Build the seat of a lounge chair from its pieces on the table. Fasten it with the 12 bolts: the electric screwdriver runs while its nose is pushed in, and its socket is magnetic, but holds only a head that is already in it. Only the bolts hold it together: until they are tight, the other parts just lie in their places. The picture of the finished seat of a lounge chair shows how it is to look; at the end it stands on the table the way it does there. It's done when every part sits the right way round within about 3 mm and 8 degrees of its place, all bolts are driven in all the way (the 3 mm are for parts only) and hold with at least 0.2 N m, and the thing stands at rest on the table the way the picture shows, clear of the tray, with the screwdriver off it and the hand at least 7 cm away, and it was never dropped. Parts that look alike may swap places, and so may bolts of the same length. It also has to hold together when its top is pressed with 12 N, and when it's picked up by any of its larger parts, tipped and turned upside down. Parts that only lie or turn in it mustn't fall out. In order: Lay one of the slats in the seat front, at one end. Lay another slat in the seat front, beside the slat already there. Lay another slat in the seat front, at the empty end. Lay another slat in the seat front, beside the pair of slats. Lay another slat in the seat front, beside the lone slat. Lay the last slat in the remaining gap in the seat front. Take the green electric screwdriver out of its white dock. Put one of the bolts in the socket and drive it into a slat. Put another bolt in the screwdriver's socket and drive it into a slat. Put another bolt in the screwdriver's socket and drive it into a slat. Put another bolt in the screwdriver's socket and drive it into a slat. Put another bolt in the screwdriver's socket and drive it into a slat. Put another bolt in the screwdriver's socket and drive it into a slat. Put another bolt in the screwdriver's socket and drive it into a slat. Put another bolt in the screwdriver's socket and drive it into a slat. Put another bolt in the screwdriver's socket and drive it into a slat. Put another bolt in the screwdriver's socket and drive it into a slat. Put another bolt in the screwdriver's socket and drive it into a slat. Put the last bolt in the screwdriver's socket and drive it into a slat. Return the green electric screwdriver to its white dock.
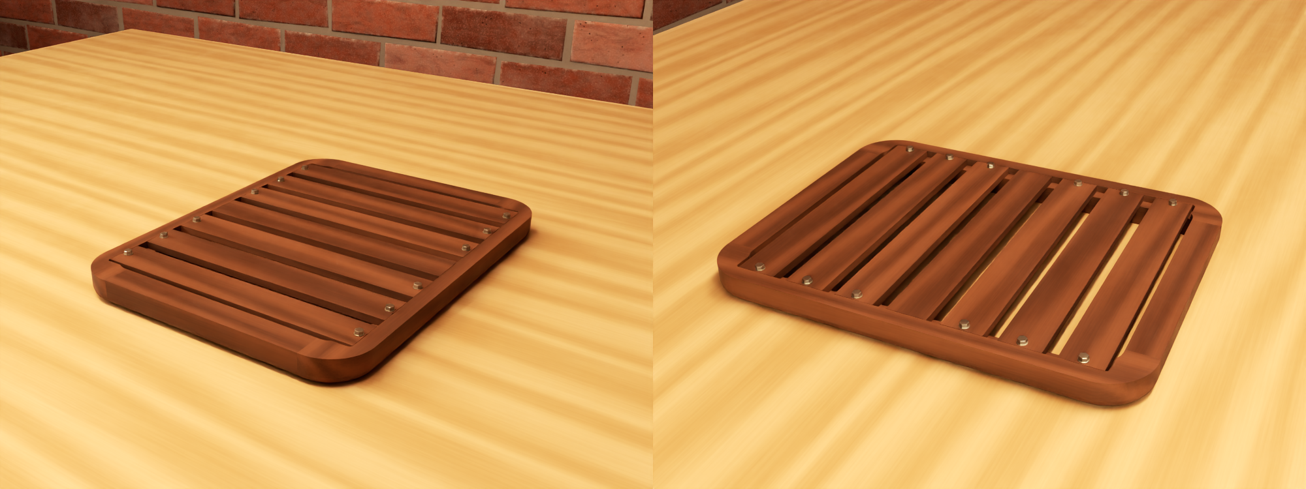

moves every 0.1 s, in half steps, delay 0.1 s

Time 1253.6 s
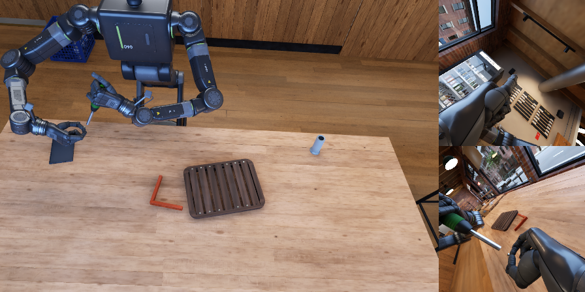C553 R379731445575531558557514419000t518540606i519553607m507545563r490543556l478542551e302707507 L396680464436471571551553568000t565405579i522467565m505470562r489473556l473461572e501726484

R505492504e496492498
hold
Rt501505498
hold
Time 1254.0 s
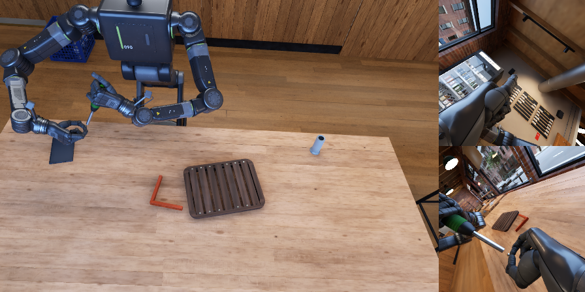C553 R380730446575531558557514419000t518540606i519553607m507545563r490543556l478542551e301706507 L396680464436470571551553568000t565405579i522467565m505470562r489473556l473461572e501726484

hold
hold
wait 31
R507496500506494501500 L504498502496502501500
R511494498513484501500 L505498504493506500500
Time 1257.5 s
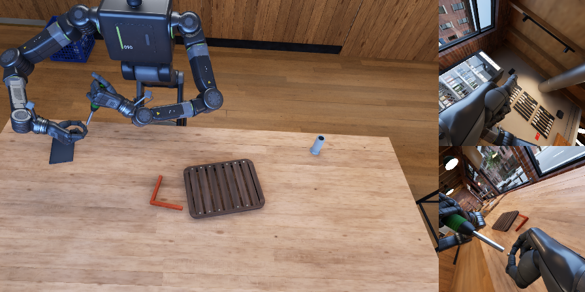C553 R380730446575531558557514419000t518541606i519553608m507545563r490543556l478542551e301706506 L396680464436470571551553568000t565405579i522467565m505470562r489473556l473461572e501726484

R512494497516476502500 L506500506492510498500
R511492498514474503500 L506498506493512497500
R506492501509482503500 L504498507494508499500
hold
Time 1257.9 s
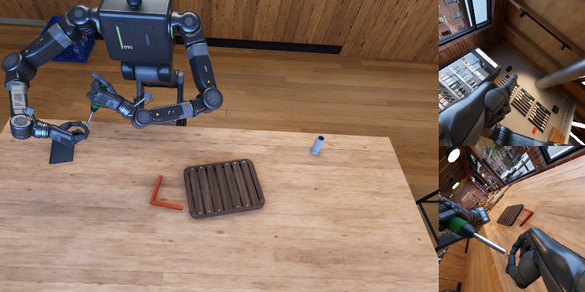C553 R381729445565525572568522430000t518541606i519553608m507545563r490543556l478542551e308706498 L397681464441474576556555562000t565405579i522467565m505470562r489473556l473461572e501724482

R501498504
R501498502
hold
hold
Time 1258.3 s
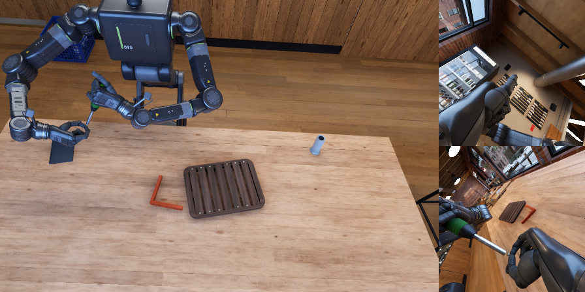C553 R381728445564525573569524432000t518541606i519553608m507545563r490543556l478542551e308706498 L397681465441474577556556561000t565405579i522467565m505470562r489473556l473461572e500724482

hold
hold
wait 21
R504496502
R505494504498498501500
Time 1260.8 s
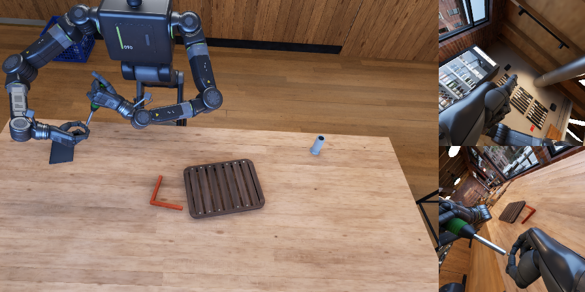C553 R381728445564525573569524432000t518541606i519553608m507545563r490543556l478542551e308706498 L397681465441474577556556561000t565405579i522467565m505470562r489473556l473461572e500724482

R506492506
R506492506498498501500
R505492504500498500500
R505490504503494501500
